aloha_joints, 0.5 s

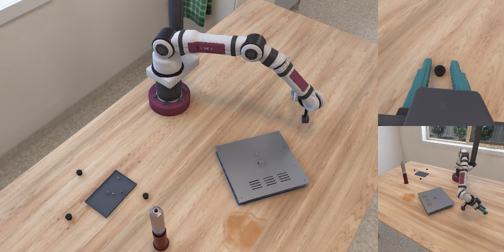R joints -19 73 57 28 87 -154, 402 339 37, -39 68 -62, 87 50 0, 29. Camera 638 -694 986, -39 50 -77, 78 62 1
[-0.335, 1.281, 0.999, 0.491, 1.521, -2.691, 0.36]

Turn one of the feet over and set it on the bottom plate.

[-0.336, 1.319, 0.969, 0.496, 1.514, -2.694, 0.36]
